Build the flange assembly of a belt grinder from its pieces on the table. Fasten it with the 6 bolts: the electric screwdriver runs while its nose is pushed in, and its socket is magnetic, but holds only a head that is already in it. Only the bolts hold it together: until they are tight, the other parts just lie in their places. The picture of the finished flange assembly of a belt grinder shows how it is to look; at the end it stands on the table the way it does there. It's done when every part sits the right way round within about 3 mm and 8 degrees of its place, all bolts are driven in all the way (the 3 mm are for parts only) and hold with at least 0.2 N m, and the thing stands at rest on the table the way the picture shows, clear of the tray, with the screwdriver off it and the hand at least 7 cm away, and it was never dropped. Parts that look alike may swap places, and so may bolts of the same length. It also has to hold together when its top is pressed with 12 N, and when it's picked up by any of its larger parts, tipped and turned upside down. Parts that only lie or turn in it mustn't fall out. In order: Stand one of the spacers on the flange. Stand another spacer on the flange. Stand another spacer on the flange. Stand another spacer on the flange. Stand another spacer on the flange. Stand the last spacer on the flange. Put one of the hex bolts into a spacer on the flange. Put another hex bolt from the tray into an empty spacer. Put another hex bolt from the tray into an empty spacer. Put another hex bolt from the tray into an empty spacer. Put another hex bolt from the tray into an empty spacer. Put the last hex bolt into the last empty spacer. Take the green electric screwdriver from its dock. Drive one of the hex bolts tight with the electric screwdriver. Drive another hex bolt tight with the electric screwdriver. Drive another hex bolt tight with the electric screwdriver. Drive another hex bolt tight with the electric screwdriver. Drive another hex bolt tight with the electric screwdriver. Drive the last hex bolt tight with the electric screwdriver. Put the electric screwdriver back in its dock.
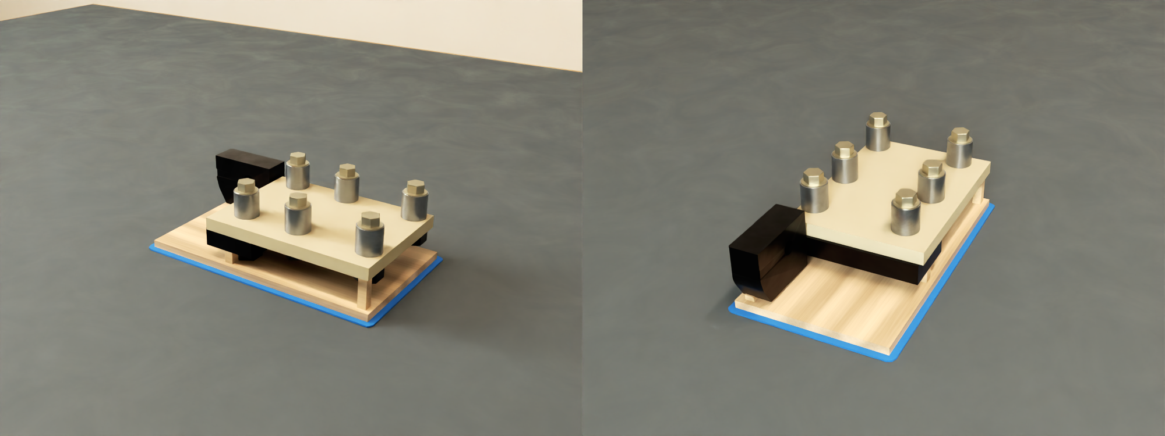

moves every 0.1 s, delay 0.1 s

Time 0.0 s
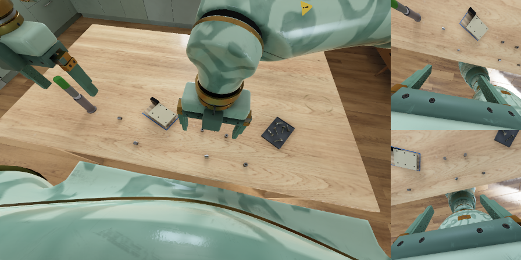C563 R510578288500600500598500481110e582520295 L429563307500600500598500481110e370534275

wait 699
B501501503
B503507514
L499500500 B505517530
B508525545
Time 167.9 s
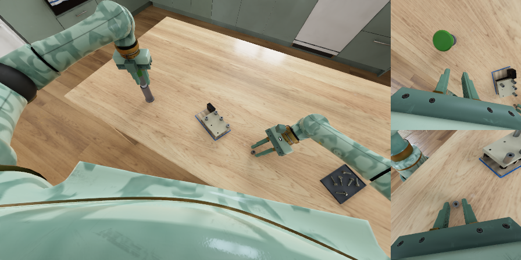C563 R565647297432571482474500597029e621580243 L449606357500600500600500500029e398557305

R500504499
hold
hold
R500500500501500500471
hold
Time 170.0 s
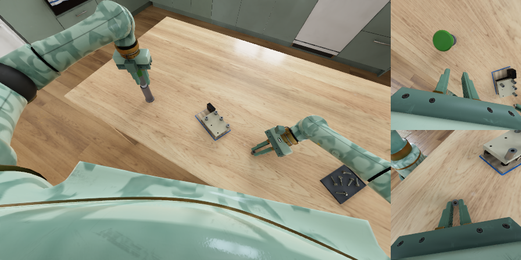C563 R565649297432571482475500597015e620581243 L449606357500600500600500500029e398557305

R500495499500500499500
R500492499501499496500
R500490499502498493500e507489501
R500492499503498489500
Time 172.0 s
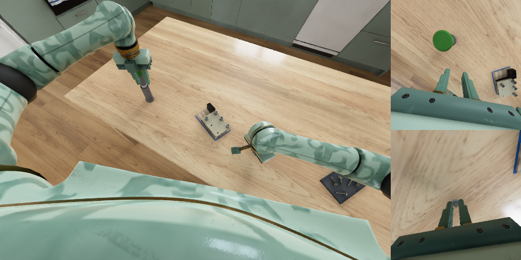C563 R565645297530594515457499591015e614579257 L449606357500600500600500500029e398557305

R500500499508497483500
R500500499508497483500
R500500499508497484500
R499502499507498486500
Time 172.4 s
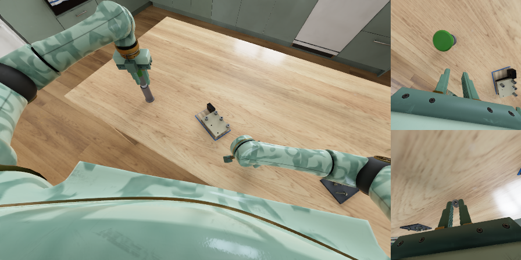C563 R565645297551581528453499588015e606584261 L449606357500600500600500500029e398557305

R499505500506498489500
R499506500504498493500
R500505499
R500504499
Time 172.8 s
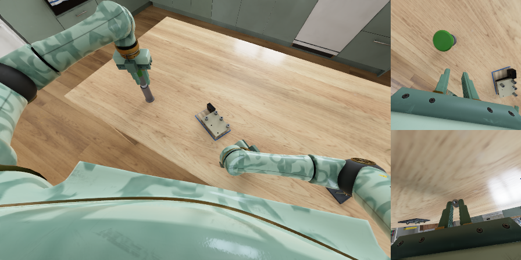C563 R565647297561571535450499587015e600589262 L449606357500600500600500500029e398557305

R500501500500500500500
R500500500
hold
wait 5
R500501499
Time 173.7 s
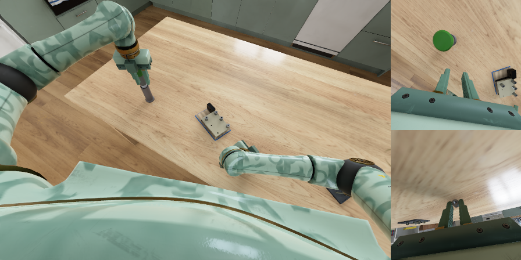C563 R565648297561571536450499587015e599589262 L449606357500600500600500500029e398557305

R500502499
R500502499
hold
R500500500500500500514
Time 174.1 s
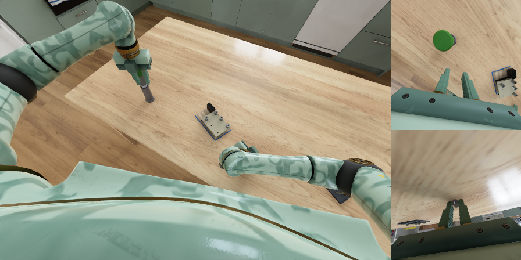C563 R565648297561570536450499587015e599590262 L449606357500600500600500500029e398557305

hold
hold
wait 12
R500500500499500501500
R500499500498500504500
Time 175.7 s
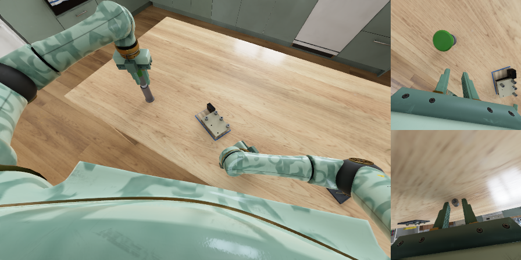C563 R565648297561571536450499587029e599589262 L449606357500600500600500500029e398557305

R501499500496500508500
R501499500494500511500
R501499500492500513500
R501499499491500515500
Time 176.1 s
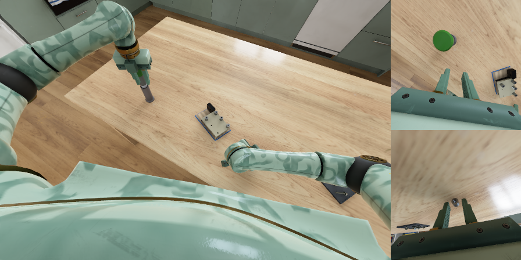C563 R565648297553579531450499587029e604585262 L449606357500600500600500500029e398557305

R501499499491500516500
R500498499491500516500
R500498499491500515500
R500499500491500515500
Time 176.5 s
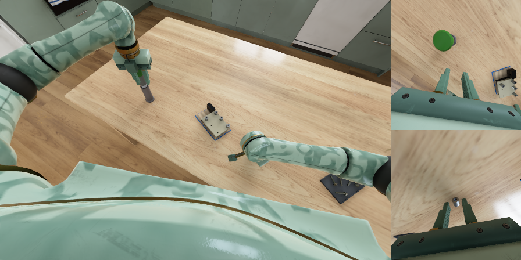C563 R566648297533592519450500587029e612579260 L449606357500600500600500500029e398557305

R500499500491501516500
R501498499491500516500
R501499499491500515500
R500500499491500516500
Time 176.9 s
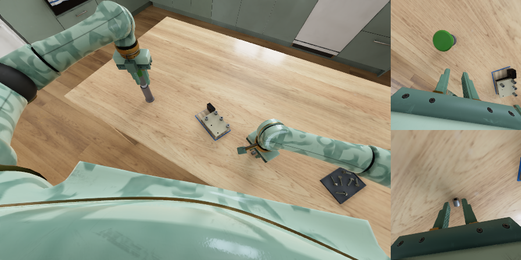C563 R566648297511599506450500587029e619574256 L449606357500600500600500500029e398557305

R500500499491500516500
R501499499491500515500
R501499499491500515500
R500500499491500516500
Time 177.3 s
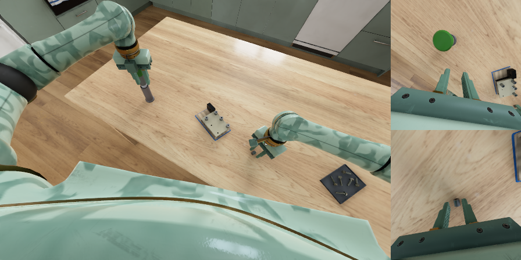C563 R566648296487599492450501587029e622571253 L449606357500600500600500500029e398557305

R499500500492500516500
R499500499492500515500
R500500499491500515500
R500500500491500515500
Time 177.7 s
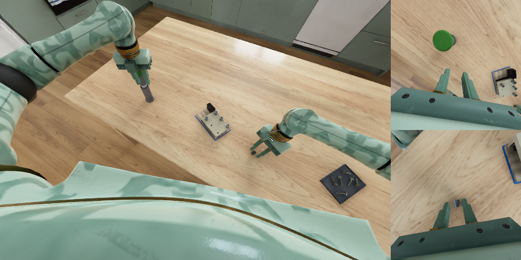C563 R566648296465591479450500587029e623572251 L449606357500600500600500500029e398557305

R500500500491500515500
R500500500492500515500
R499499500494500512500
R499499500496500508500
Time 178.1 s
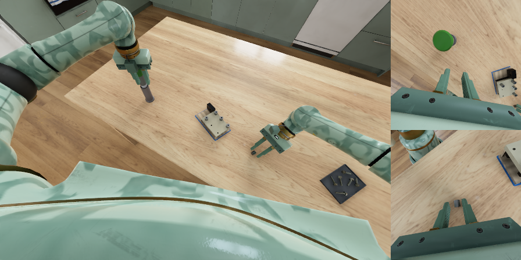C563 R566648296445577468450500587029e620575253 L449606357500600500600500500029e398557305

R499499500497500504500
R500499500
R500499500500500500500
hold
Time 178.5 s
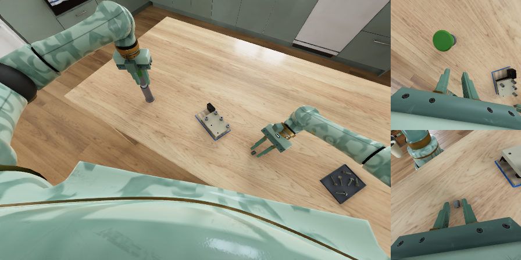C563 R565648296439571464450501587029e618576254 L449606357500600500600500500029e398557305

hold
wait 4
R500501499
R500502500
R500503500
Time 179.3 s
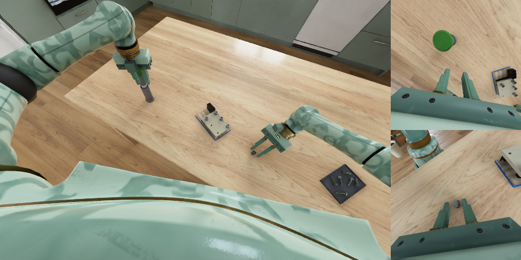C563 R565648296439571464450501587029e618576254 L449606357500600500600500500029e398557305

R500503499
hold
hold
R500500500500501500471
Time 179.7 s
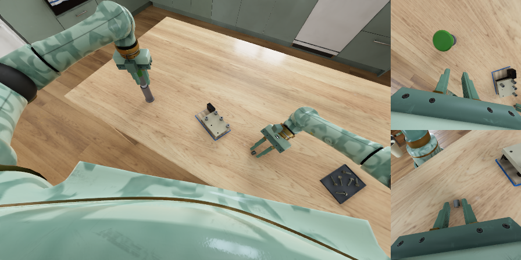C563 R565649296439571464450500587029e618577254 L449606357500600500600500500029e398557305

hold
hold
hold
hold
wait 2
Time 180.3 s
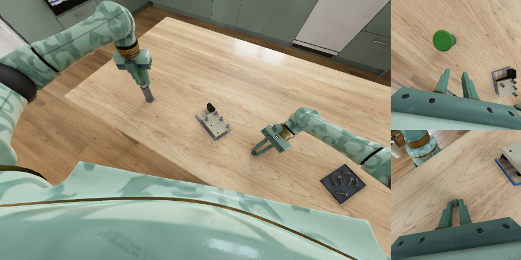C563 R565649296439571465451500587015e618577254 L449606357500600500600500500029e398557305

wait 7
R500496500
R499492500501499499500
R498487501502498497500
R496483503503497494500
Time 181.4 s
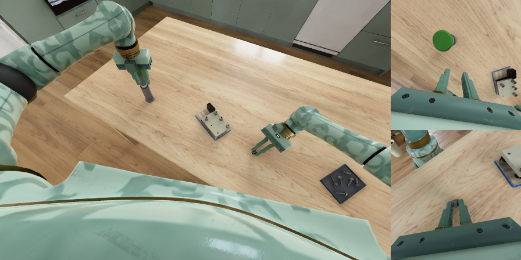C563 R565647297440572465450500587015e618576254 L449606357500600500600500500029e398557305

R493483506505494491500
R489485508507492488500
R486488509509492487500
R485490510510492488500
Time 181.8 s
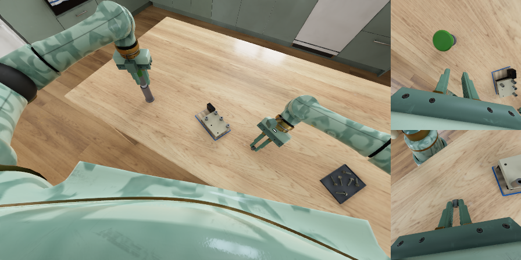C563 R561640300455583468442501582015e620572257 L449606357500600500600500500029e398557305

R484493511510492488500e491492519
R483494512510492488500
R483495511510492487500
R484497510511492488500
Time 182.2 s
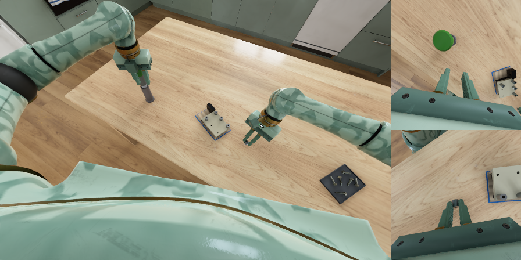C563 R554637305476594477433501574015e616569265 L449607357500600500600500500029e398557305

R484497510512492489500
R483496510511492489500
R482495511512492489500
R482497511512491490500
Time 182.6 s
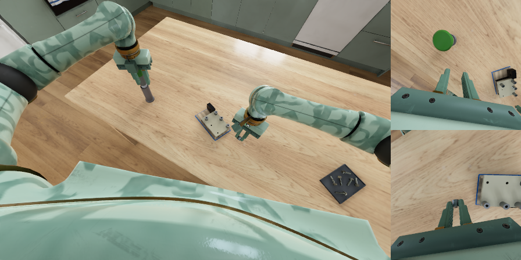C563 R547636310495600492424501565015e609568273 L449607357500600500600500500029e398557305

R483498511513492491500
R484498511513492491500
R484498511513492491500
R484498511514492491500
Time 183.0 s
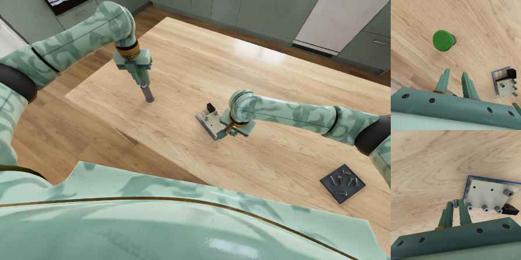C563 R539635315509599512416501555015e601568279 L449607357500600500600500500029e398557305

R484498511514492491500
R483498512514491492500
R483498511515491493500
R484499509515492493500
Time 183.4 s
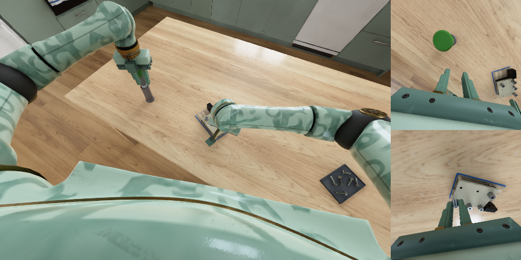C563 R532634321519592534410502544015e592569284 L449607357500600500600500500029e398557305

R484499510515492494500
R483499511515492494500
R484501510514492495500
R486503508513493496500
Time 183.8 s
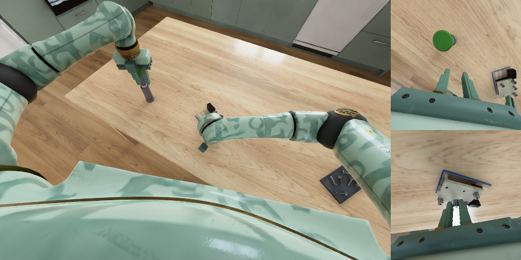C563 R525634325521580556406502533015e584572286 L449607357500600500600500500029e398557305

R490507505510495497500
R494510503506496498500
R497509502503498499500
R498507501
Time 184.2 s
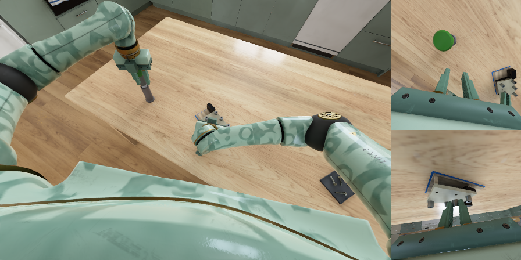C563 R521638328520571568404502526015e579575286 L449607357500600500600500500029e398557305

R500504500
hold
hold
hold
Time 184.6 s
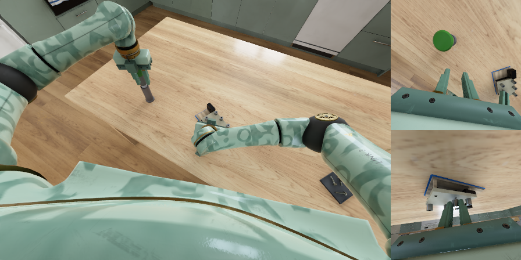C563 R521639328520571568404502526015e578576285 L449607357500600500600500500029e398557305

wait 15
R499501500
R499502500
R499503499
R499503499
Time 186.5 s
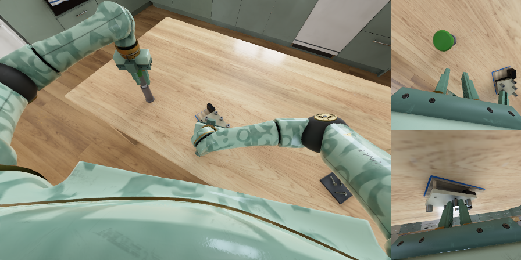C563 R520640328520571568404502527015e577576285 L449607357500600500600500500029e398557305

hold
R500500500500500500514
hold
hold
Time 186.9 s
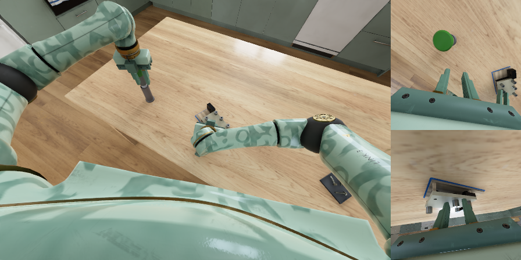C563 R520641328520571568404502527029e577577285 L449607357500600500600500500029e398557305

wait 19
R500499500
R500495500
R502491498500501500500
R508489491500505500500
R514488483500509500500
